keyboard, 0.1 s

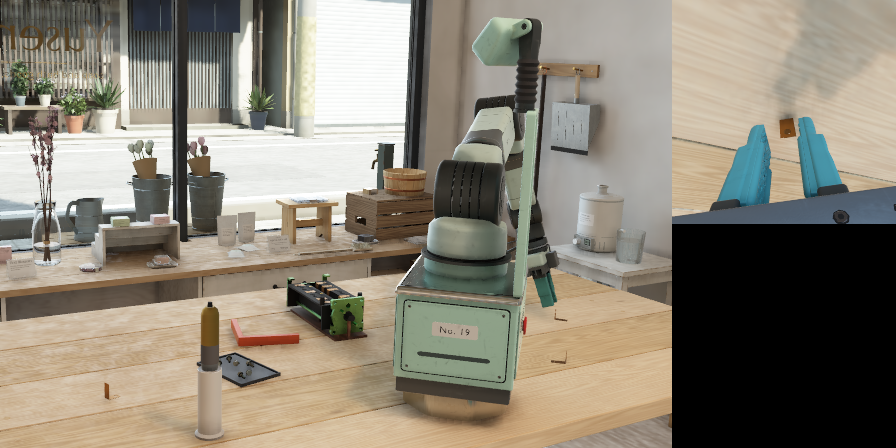R 537 578 2028, 31 94 -15, 43 0 90, 26. Camera 623, 1 20 98, 100 -3 0

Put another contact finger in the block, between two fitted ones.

> d1 f2 x7
